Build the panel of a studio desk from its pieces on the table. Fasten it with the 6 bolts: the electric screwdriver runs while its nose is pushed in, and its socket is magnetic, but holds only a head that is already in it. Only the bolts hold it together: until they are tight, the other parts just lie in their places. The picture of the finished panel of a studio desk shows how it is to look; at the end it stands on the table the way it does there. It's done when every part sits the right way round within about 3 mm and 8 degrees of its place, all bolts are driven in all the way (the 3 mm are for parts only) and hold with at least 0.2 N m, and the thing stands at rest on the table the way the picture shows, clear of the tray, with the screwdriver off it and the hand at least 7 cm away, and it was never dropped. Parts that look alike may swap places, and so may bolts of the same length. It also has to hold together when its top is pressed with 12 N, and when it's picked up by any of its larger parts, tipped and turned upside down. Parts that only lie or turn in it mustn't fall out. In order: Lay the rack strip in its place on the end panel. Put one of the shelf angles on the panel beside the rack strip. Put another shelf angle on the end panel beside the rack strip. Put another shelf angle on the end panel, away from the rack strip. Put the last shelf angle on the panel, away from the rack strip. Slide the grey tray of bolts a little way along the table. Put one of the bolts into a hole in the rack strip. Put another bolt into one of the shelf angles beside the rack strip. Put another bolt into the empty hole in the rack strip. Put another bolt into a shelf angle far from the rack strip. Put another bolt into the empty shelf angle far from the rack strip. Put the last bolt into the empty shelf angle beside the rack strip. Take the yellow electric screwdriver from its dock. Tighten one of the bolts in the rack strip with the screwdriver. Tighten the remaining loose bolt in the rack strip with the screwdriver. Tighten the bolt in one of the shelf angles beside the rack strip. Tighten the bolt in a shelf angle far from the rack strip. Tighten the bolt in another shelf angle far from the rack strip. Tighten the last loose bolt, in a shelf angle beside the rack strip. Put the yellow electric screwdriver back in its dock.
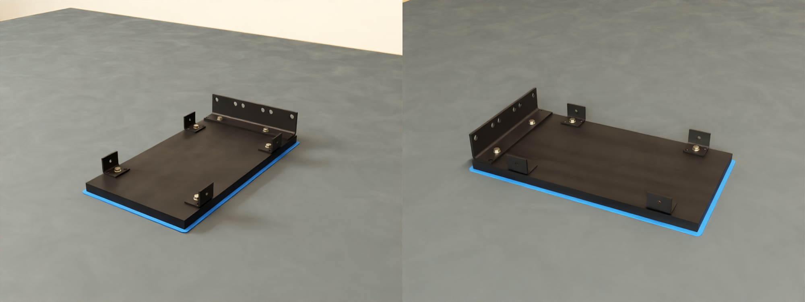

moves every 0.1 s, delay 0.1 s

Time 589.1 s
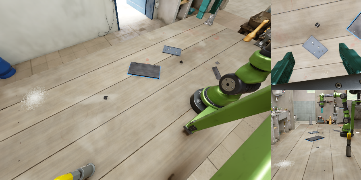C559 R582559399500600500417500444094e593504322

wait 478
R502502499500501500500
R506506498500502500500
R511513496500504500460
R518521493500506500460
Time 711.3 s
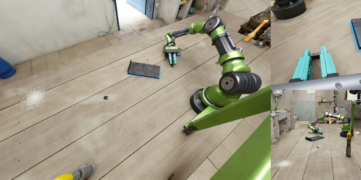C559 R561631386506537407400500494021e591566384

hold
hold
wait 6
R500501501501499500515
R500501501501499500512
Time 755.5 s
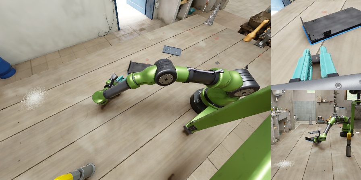C559 R475628349541537583590500456021e519567309

R497503493
R498503494
R498503496
R498502498
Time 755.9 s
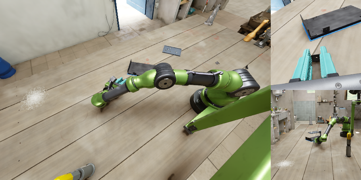C559 R474629347541537583590500456021e518570307

R499501499
hold
hold
R500501500
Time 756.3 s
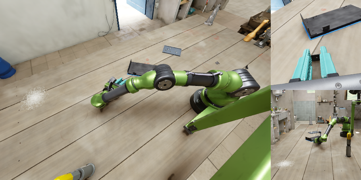C559 R474629346541537583590500456021e518571306

hold
hold
hold
hold
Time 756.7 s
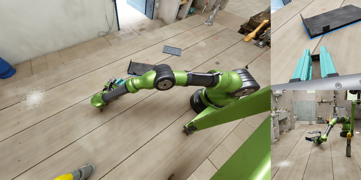C559 R474629346541537583590500456021e518571306

hold
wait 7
R500501499
hold
R499502498
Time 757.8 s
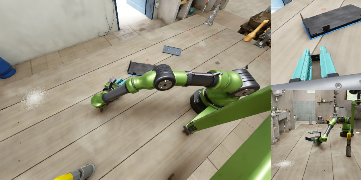C559 R473629346541537583590500456021e518571306

R499503498
R499503498
R499503499
R499502499
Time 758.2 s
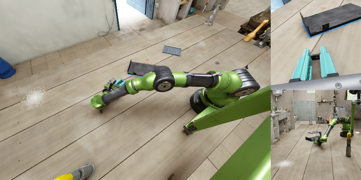C559 R473630345541537583590500456021e518572305

R500502499
hold
hold
hold
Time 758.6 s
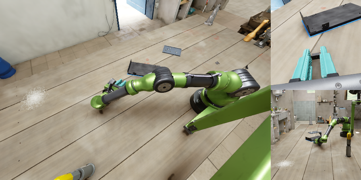C559 R473631345541537583590500456021e518573305

hold
hold
hold
hold
hold
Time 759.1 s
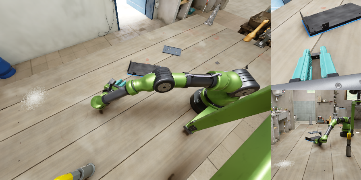C559 R473631345541537583590500456021e518573305

hold
hold
R500501500499500500515
R500501500499500500512
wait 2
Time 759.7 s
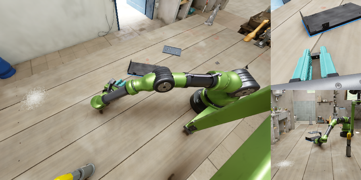C559 R473631345541538583590500456025e518573305

hold
R500497500498500502500
R500494500495500503500
R500493500490500505500
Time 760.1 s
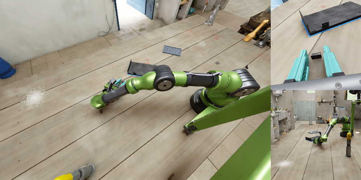C559 R473630345540540582590500456033e518572306

R500495499484500508500e508468528
R499497498479500511500
R498498498477500512500
R498499497475500512500
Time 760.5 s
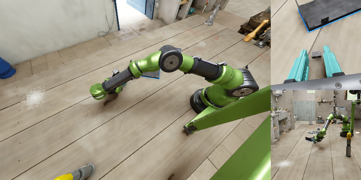C559 R473628344533565569590500456033e521558317

R499499497475500512500
R499498497475500513500
R498499497475500513500e526488544
R498499498477500511500
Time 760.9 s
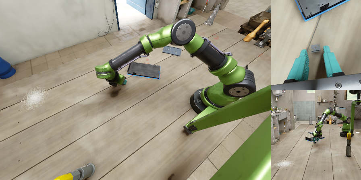C559 R472628343518590539590500457033e530547334

R499500498479500510500
R499500498482500509500
R499500499486501507500
R499501499491500504500
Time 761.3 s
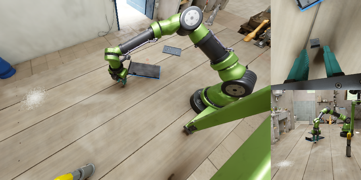C559 R472628342505599510590500456033e540545350

R500503500495500502500
R501503500498500501500
R500501500
hold
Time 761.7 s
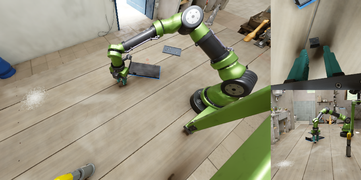C559 R472628342502600503590500456033e543547354

hold
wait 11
R500501500500500500497
R500503500
R500507500499500500507
